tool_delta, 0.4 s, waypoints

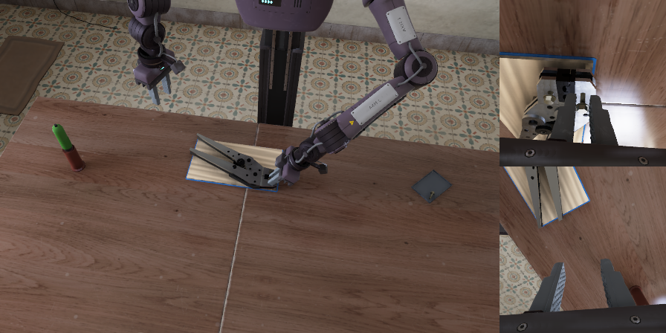R -233 828 829, 0 100 0, -52 0 -85, 38. L 86 1114 746, -50 86 8, -18 -2 -98, 14. Base. Camera 1170, 1 81 58, 100 -1 0

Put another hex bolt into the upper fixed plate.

R500500500500500500500 L501499503500501500486 B500500500
